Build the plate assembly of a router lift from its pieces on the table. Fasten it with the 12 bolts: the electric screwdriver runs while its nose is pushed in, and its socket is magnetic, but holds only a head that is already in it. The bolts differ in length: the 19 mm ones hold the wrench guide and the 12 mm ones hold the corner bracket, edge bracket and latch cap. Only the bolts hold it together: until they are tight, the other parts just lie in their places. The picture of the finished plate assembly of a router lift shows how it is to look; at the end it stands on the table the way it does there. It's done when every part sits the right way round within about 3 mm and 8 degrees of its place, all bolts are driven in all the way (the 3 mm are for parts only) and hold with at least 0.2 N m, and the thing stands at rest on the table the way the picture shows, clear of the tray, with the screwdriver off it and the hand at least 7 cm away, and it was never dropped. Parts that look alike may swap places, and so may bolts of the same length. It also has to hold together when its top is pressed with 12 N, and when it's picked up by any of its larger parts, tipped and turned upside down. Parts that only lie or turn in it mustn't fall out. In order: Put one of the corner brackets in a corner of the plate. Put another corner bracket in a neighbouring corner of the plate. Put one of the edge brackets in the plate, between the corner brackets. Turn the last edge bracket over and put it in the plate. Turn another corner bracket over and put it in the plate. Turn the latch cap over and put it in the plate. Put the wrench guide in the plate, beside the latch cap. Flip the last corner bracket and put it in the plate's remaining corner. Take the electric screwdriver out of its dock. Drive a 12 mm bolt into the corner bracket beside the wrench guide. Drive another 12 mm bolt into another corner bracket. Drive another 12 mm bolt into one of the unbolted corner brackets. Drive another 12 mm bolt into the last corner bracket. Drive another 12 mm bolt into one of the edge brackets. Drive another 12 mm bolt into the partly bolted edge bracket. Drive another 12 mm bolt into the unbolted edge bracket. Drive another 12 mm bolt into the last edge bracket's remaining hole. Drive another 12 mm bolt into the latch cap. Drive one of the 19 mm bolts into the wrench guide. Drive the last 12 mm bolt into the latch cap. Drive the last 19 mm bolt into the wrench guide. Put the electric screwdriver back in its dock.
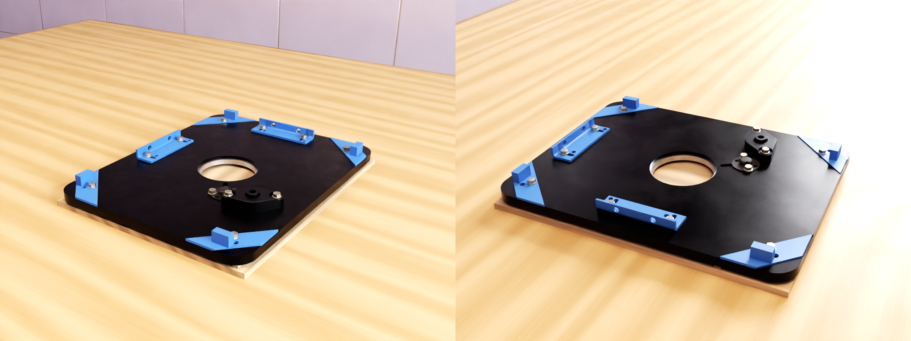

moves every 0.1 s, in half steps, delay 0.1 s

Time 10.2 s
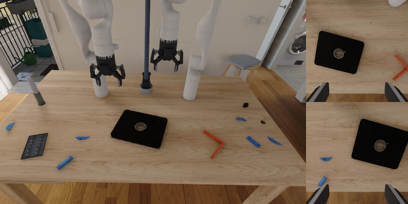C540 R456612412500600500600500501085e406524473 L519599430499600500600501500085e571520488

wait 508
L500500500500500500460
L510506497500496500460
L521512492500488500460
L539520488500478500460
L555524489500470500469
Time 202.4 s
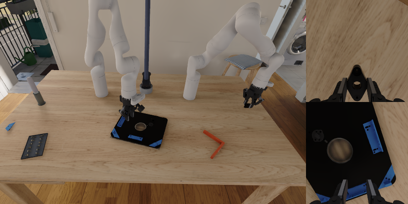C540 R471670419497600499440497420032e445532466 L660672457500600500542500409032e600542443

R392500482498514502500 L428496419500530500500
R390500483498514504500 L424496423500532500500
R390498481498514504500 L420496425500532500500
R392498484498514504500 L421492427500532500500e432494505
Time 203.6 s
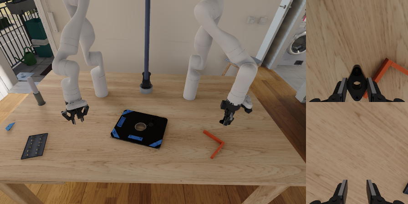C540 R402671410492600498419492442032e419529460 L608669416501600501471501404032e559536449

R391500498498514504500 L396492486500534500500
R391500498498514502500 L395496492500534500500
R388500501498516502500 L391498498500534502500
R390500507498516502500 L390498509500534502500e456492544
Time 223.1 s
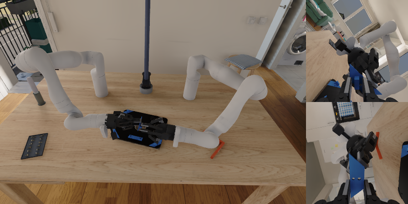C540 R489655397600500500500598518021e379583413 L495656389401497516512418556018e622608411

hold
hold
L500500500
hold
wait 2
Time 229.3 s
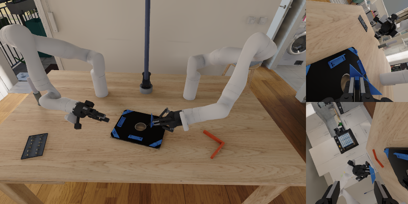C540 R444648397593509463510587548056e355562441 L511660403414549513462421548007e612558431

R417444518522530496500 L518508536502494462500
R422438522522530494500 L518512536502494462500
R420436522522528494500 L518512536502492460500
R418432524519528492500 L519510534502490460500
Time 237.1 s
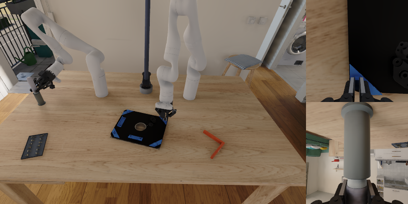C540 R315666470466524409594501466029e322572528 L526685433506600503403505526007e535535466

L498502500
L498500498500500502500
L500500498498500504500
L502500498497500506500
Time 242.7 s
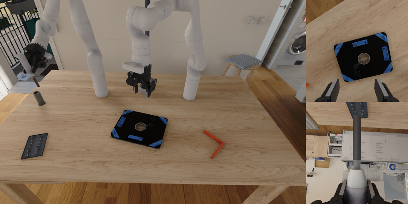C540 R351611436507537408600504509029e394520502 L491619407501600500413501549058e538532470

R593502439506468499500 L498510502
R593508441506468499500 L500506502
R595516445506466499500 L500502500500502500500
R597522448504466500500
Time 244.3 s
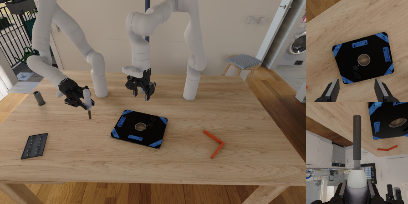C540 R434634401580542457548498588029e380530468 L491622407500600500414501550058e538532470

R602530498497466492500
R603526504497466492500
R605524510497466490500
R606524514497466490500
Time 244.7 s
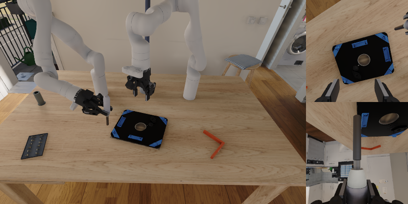C540 R455641401591537479524497597029e379540450 L491622407500600500414501550058e538532470

R604524518497468490500e519558422
R600520520497468490500
R597512523497470490500
R585506522497474490500
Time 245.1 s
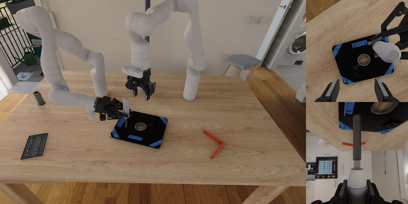C540 R478646404595530501499499600029e383552433 L491622407500600500414501550058e538532470

R564504518499482492500
R541504510500488496500
R522500504500494498500
R512500503500496498500
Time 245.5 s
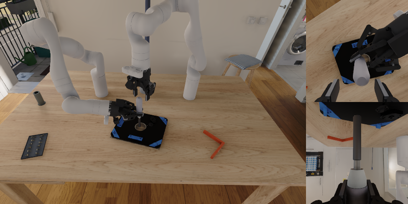C540 R492647408596525515484500599029e390559425 L491622407501600500414500550058e538532470

R506500501
R504498502
R502498500
hold
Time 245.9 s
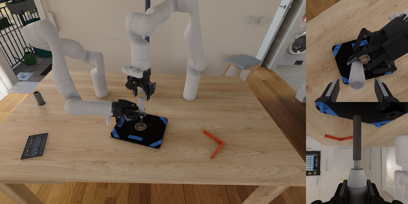C540 R494647408596524517483500598029e391560424 L491622407500600500413500550058e538532470

hold
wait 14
L500508500
L500524500
L502536500502500500500e488506497
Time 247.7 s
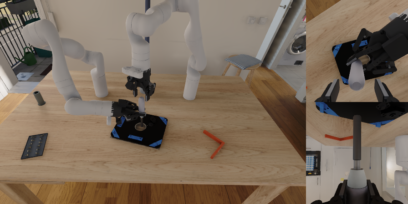C540 R494647408596524517483500598029e391560424 L491623407500600500413500550058e538532470

L502542500
L500536500
L498530502
L498522502
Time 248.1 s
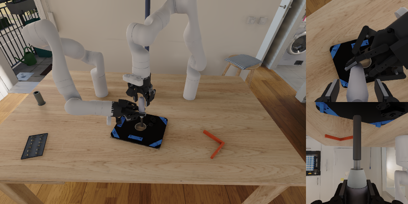C540 R494647408596524517483500598029e391560424 L491631407501600501413500550058e536534469

L498516500
L500512500
L500508500
L500508500
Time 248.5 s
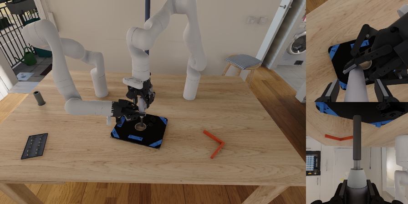C540 R494647408596524517483500598029e391560424 L491634407500600501414500550058e535534468

L500506500
hold
hold
L500500500500500500460
L500500500500500500460
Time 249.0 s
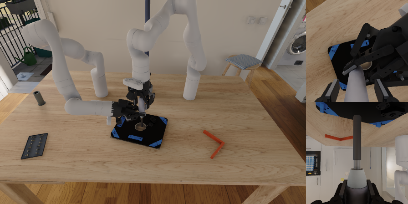C540 R494647408596524517483500598029e391560424 L491635407500600501413500550058e535534468

L500500500500500500460
hold
L500500500500500500463
hold
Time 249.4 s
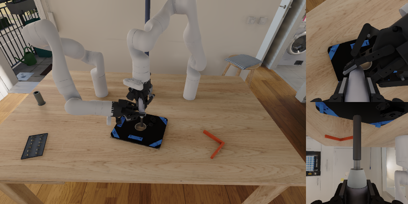C540 R494647408596524517483500598029e392560424 L491636407500600501413500550030e535534468

hold
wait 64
R500500500500500500527
hold
hold
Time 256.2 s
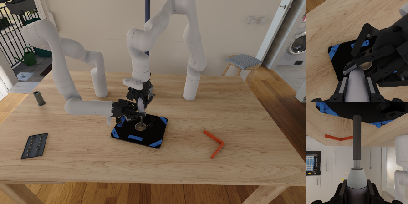C540 R494647408596524517483500598029e391560424 L491635407501600501413500550030e535534468

hold
hold
hold
R498500500
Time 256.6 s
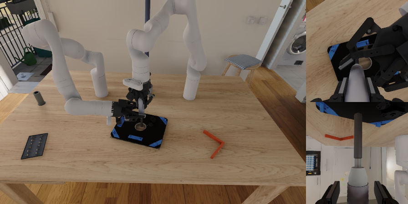C540 R494647408596524517483500598056e391560424 L491636407501600501414500550030e535534468

R486496497
R467492495
R441488488496500500500
R418484486492498501500
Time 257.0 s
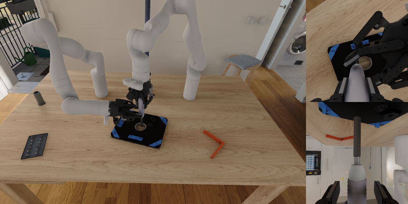C540 R489646408596524517483501598056e390559425 L491636407500600501414500550030e535534468

R414492484482494504500
R428506487473490507500
R445514489467488509500
R451516491465486509500
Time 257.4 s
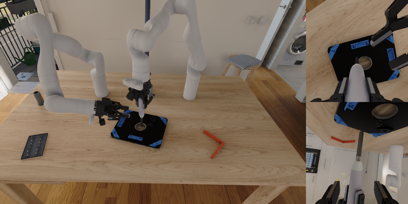C540 R473646405594530517478515596056e383555430 L491636407500600501413500550030e535534468

R453514490465486509500
R449514491465486509500
R447512491465486509500
R449512495465484509460
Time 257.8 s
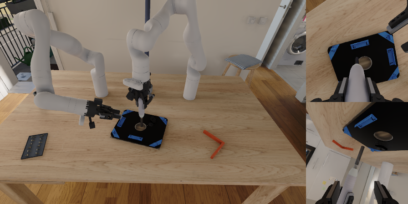C540 R461649403589542516466540585056e380552435 L491636407500600501414500550030e535534468

R451514493467484509460
R453516490467482509460
R453516488467482509460
R451514491467482509480
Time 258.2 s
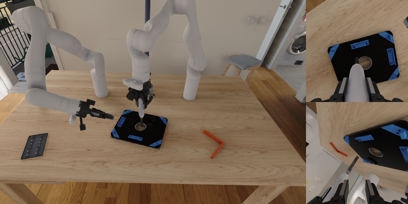C540 R451652401584551516453556568016e377550438 L491636407500600501413500550030e535534468

R451514491469480509500
R451514491469480511500
R453514492469480511500
R453512492469478511500
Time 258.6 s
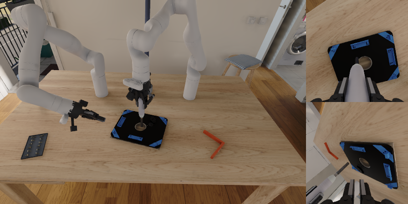C540 R442655399579559514442565549008e376549440 L491636407500600501413500550030e535534468

R451512491471476511500
R451512491471476511500
R453514492473476511500
R453514492473476511500
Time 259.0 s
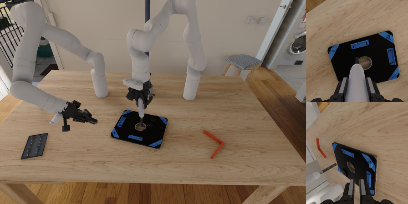C540 R430658397571569513430568520008e374547443 L491636407500600501413500550030e535534468

R449514493473474511500
R449514495473474511500
R449512493475472510500
R449514491475472510500
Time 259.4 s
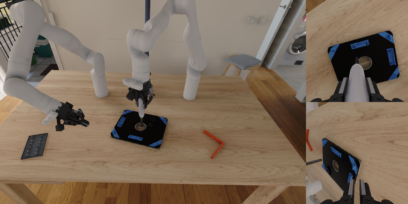C540 R421661396564576512424565496008e372547444 L491636407500600501413500550030e535534468

R447514489475472512500
R449514491477472512500
R449512491477470512500
R449516493479470512500
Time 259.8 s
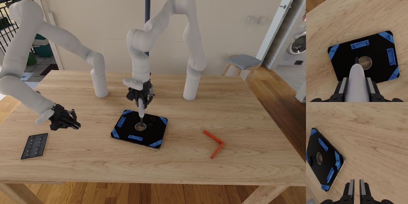C540 R410663393556582510423556469008e370547446 L491636407500600501413500550030e535534468

R451516493479470512500
R451516491481470512500
R449514491481468512500
R451512495481468512500
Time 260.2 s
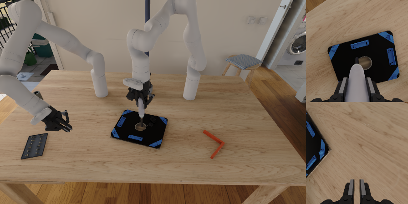C540 R399667391546588509429543445008e368547447 L491636407500600501413500550030e535534468

R451510495481468512500
R449508493483468514500
R449508491485466513500
R451510493485466513500
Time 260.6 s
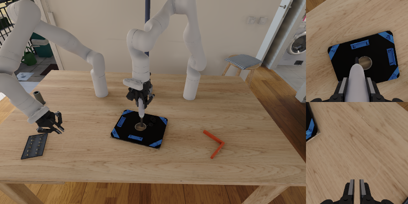C540 R389669390536593507441529424008e366547448 L491636407500600501413500550030e535534468

R453514492487466513500
R453516492487466513500
R451516491487466513500
R451516493489466513500
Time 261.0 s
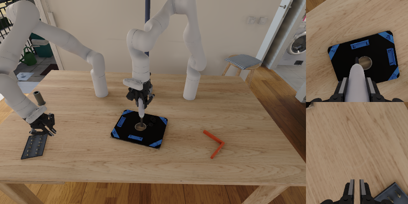C540 R378672388526596505460516410008e365548448 L491636407500600501413500550030e535534468

R451516495489466513500
R449512495491464515500
R449510493491464515500
R451512489491464515500
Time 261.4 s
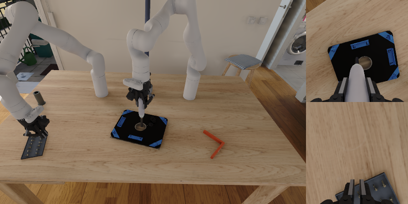C540 R368675387516599504484506401008e363549449 L491636407500600501413500550030e535534468

R451514491493466515500
R453514490495466515500
R459510492495470513500
R465508495497478510500
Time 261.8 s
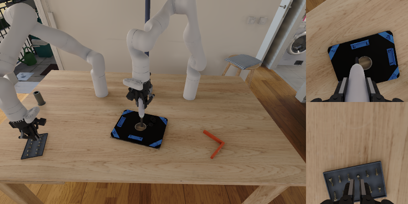C540 R358677385505600502509501400008e361551448 L491636407500600501413500550030e535534468

R478504496497486506500
R488502497498492504500
R494500499498496502500
R496500500500498502500
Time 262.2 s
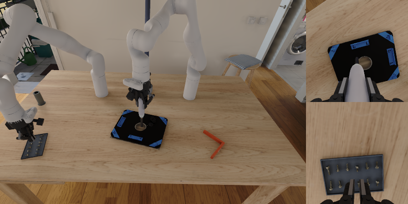C540 R354678384501600500519500402008e360551448 L491636407500600501413500550030e535534468

hold
hold
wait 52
R500502498
R500514498
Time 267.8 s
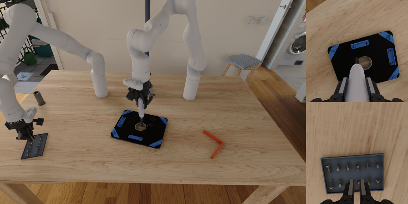C540 R353678384500600500519500402008e360551448 L491636407500600501413500550030e535534468

R500526498500498500500
R502540500
R502544496
R502538498
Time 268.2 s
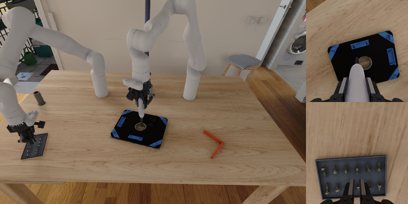C540 R353686384500600501520501402008e359555445 L491636407500600501413500550030e535534468

R500526500
R500518502
R500514502
R500510500
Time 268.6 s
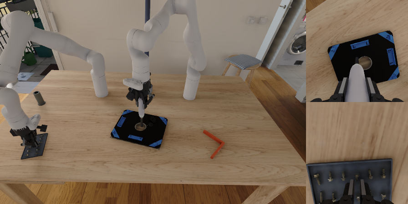C540 R353690384500600500520500402008e358557443 L491636407500600501413500550030e535534468

R500508500
R500506500
R498504500
R498504500
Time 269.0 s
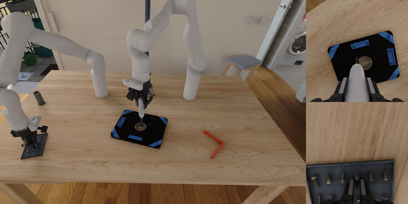C540 R353691384500600500520500402008e358558442 L491636407500600501413500550030e535534468

hold
hold
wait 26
R500500500500500500492
hold
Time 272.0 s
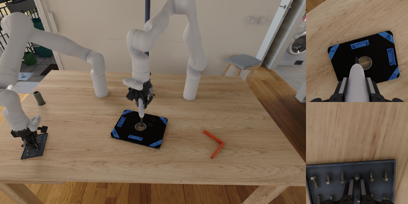C540 R353692384500600500520500402008e357558442 L491636407500600501413500550030e535534468

hold
hold
hold
hold
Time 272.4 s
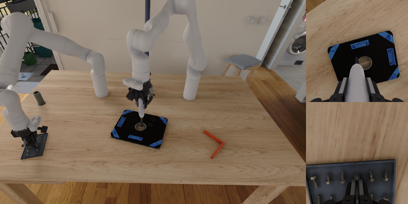C540 R353692384500600500520500402003e357558442 L491636407500600501413500550030e535534468

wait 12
R500498500
R500484500
R502466500
R513442509499502494500
R530434521501504486500
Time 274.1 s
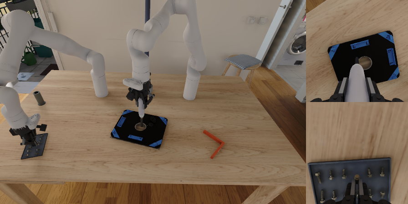C540 R354687384501600500520500402003e358556444 L491636407500600501413500550030e535534468

R555446531500508478500
R582470538501510470500
R597486543501510464500
R600484541498510462500
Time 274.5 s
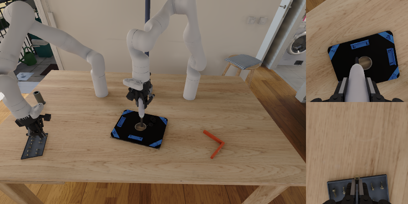C540 R367678391517599500514497401003e357550453 L491636407500600501413500550030e535534468

R601486545500510462500
R601484547500510462500
R599488549502510462500
R597492545502510462500
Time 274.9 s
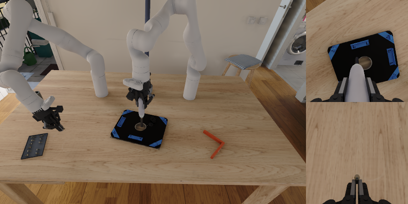C540 R388674400542591497506494400003e350550461 L491636407500600501413500550030e535534468

R595490543502510462500
R592486539502510462500
R592484541504510461500
R588484542505508465500
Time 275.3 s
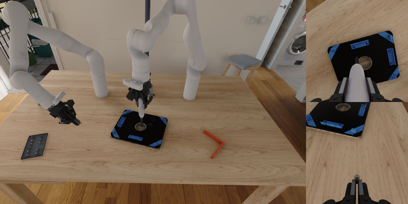C540 R407672409563577495498496400003e341554467 L491636407500600501413500550030e535534468

R574486535503506472500
R557490525502506478500
R536494515500504484500
R519496510
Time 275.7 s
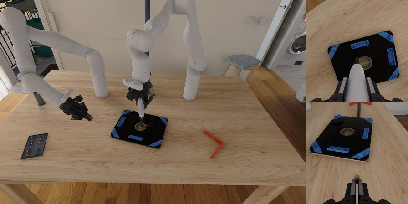C540 R421669415576565494493499400003e333562470 L491636407500600501413500550030e535534468

R509496505500500496500
R504498504
R502500502
hold
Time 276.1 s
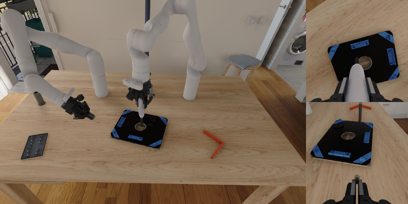C540 R423669416578562494492499400003e331564471 L491636407500600501413500550030e535534468

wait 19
L498498500
L486494501500500504500
L468488505501500510500
L443480510502500518500
